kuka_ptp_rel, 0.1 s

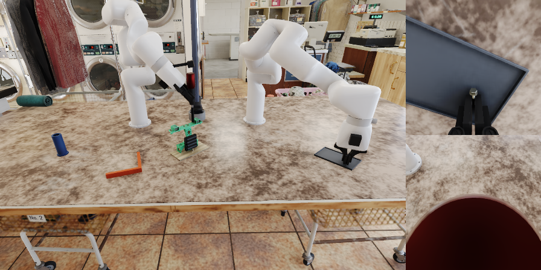R joints 19 -26 16 147 58 47 89, 346 -16 253, 2 65 -76, 100 -4 0, 30. L joints -156 -52 117 111 57 57 86, 513 601 29, 0 -1 -100, 45 89 -1, 3. Camera 1271 55 525, -89 -2 -45, 0 100 -3

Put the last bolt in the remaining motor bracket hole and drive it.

R: GRIP(0.0)
L: PTP_REL {A1 0.26, A2 0.35, A3 -0.57, A4 -0.10, A5 -0.48, A6 0.50, A7 0.23}
L: GRIP(0.0)
